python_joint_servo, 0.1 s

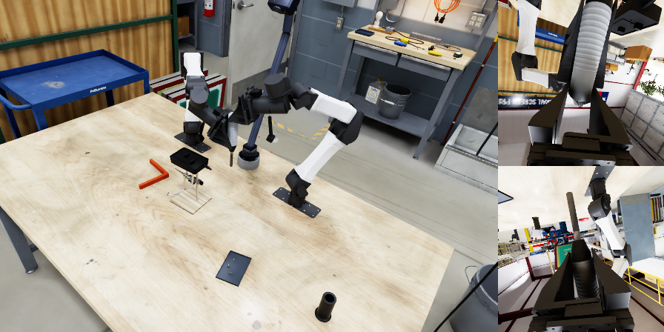R joints 51 -3 99 32 41 -30, 222 75 243, -25 88 -41, -96 -27 1, 36. L joints 32 -34 102 44 50 -13, 223 79 355, 27 -92 -28, 96 28 -1, 40. Camera 1019 725 921, -65 -46 -60, -63 77 9
right.servo_j([0.882, -0.047, 1.734, 0.558, 0.723, -0.525])
right.gripper.move(0.036)
left.servo_j([0.556, -0.599, 1.775, 0.771, 0.875, -0.233])
left.gripper.move(0.040)

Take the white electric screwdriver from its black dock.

right.servo_j([0.882, -0.046, 1.731, 0.563, 0.723, -0.524])
right.gripper.move(0.026)
left.servo_j([0.556, -0.602, 1.775, 0.765, 0.870, -0.235])
left.gripper.move(0.052)
